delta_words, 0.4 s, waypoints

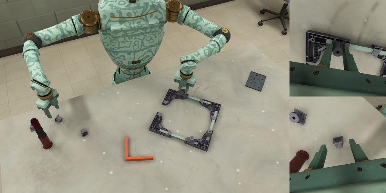R -475 1012 787, 0 100 0, 35 0 94, 56. L 219 1031 950, -1 100 1, 91 1 -40, 26. Base. Camera 1086, 0 75 66, 100 0 0

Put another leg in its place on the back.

R right 0 L right 1 down 4 away 1 close 26 B500500500
